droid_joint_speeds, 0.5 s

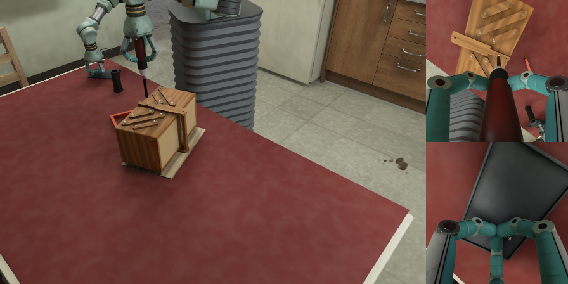R joints 78 24 -115 61 -109 76 143, 572 -235 1, -6 -9 -99, 57 82 -11, 1, tips 0 -9 131, 7 4 130, -7 3 130. L joints 121 68 -109 95 -123 124 -8, 450 460 348, 0 3 -100, 99 17 0, 25, tips 0 23 132, 18 -9 131, -17 -8 132. Torso joints 399. Base. Camera 634 1547 835, -29 -74 -61, -93 37 -1

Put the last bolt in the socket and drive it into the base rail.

[-0.01, -0.02, -0.05, -0.03, 0.05, -0.05, 0.01, 1.00, 0.000, 0.002, -0.001, -0.003, -0.001, -0.001, 0.002, -0.001, 0.000, -0.01, 0.00, 0.00, 0.00, 0.00, -0.01, 0.00, 0.93, 0.000, 0.000, 0.000, 0.000, 0.000, 0.000, 0.000, 0.000, 0.000, 0.003, 0.000, 0.000, 0.000]
